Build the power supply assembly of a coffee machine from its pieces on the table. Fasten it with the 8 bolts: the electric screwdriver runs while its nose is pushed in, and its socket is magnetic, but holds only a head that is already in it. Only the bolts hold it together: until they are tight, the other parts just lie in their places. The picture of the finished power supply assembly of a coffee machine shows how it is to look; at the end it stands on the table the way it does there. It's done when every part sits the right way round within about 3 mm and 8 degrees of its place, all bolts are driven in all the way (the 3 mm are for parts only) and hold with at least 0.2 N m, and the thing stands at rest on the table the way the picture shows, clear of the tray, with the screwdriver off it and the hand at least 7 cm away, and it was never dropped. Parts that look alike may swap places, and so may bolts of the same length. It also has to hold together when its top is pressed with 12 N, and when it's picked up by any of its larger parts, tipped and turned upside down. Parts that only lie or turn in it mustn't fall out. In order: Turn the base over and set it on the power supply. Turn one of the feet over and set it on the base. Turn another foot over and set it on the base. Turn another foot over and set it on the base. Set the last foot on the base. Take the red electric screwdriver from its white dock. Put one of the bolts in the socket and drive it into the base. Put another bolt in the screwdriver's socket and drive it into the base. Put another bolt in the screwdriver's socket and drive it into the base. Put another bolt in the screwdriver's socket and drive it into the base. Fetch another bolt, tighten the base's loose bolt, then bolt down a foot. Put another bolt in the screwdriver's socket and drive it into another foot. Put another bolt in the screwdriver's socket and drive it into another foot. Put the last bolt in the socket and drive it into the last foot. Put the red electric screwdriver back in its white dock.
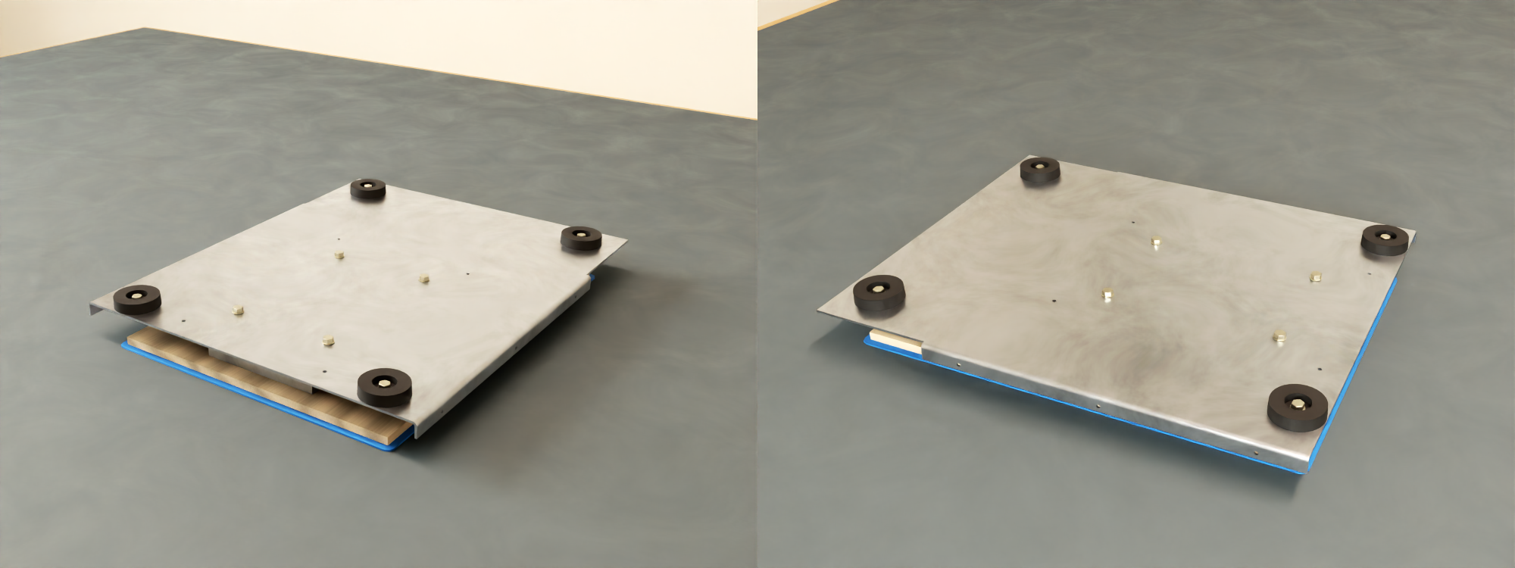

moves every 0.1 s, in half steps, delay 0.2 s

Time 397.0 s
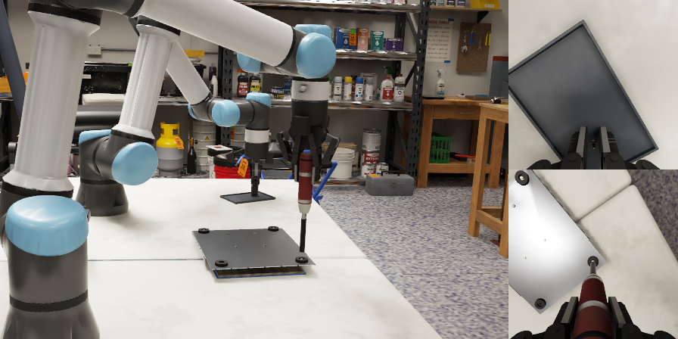C511 R528564579501600501590500456032 L503613745499600500497500600011

hold
hold
hold
L503494500499500498497
L508480501500500497500
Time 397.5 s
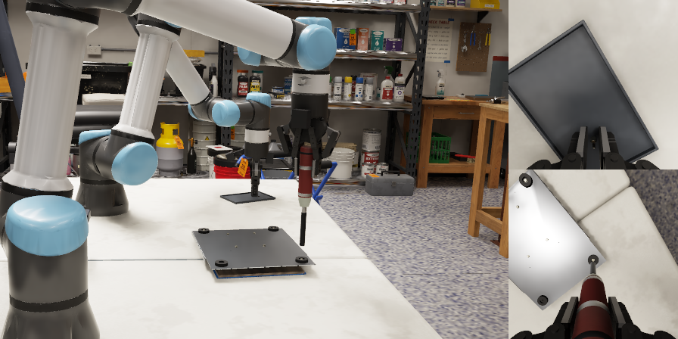C511 R528561579500600501590500456032 L503613745499600500497500600011

L516474500502500496500
L527480501501500492500
L527492501499500493500
L516498500
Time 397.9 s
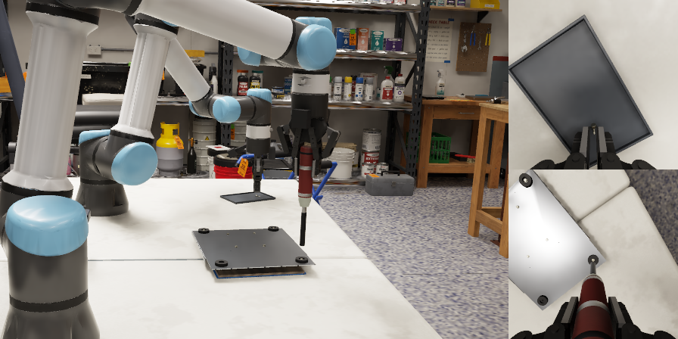C511 R528561579500600501590500456032 L506609745502600501497499600006

hold
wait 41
L500502500
L500510500500498500500
L498518501
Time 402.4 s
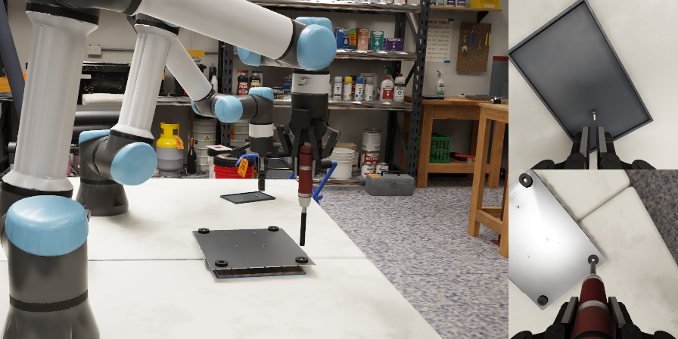C511 R528562579501600501590500456032 L509608745504600500497500600006

L498520501500498500500
L500516500
L500510500
L500506500
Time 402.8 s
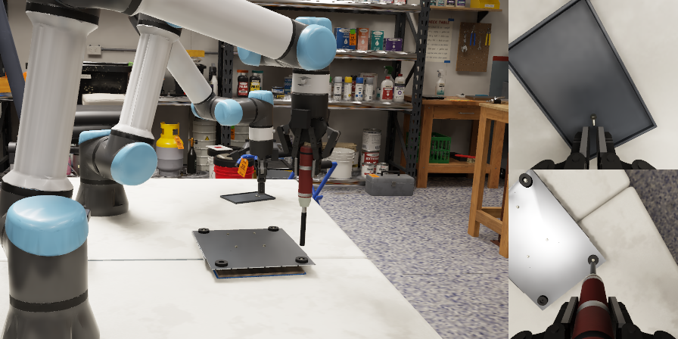C511 R528561579501600501590500456032 L509611746504600500496500600006

L500504500
hold
L500502500
hold
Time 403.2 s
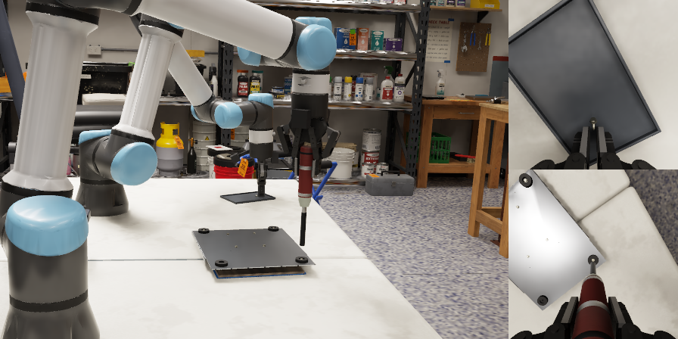C511 R528561579501600501590500456032 L509613746504600500496500600006

hold
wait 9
L500502500
hold
hold
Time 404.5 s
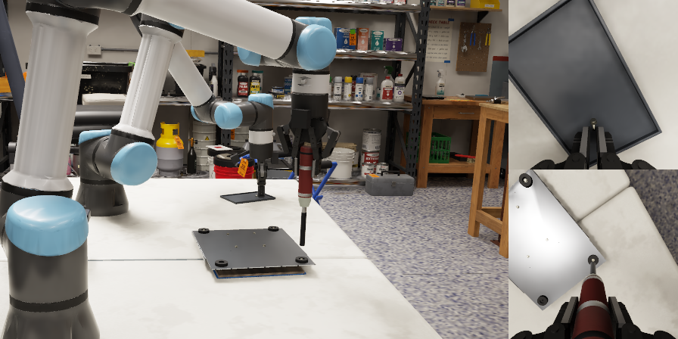C511 R528561579501600501590500456032 L509613746504600500496500600006

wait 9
L500500500500500500495
hold
hold
hold
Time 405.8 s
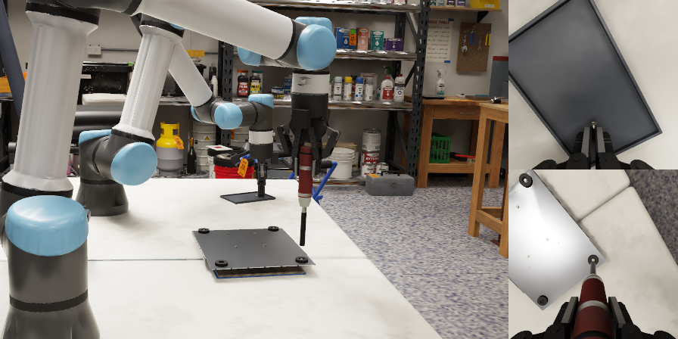C511 R528561579501600501590500456032 L509614746504600500496500600002

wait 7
R495494512500498500500 L500492500
R489490528500496500500 L500478500
R479486547500492500500 L499458496
R471482564500490500500 L497444490497496503500
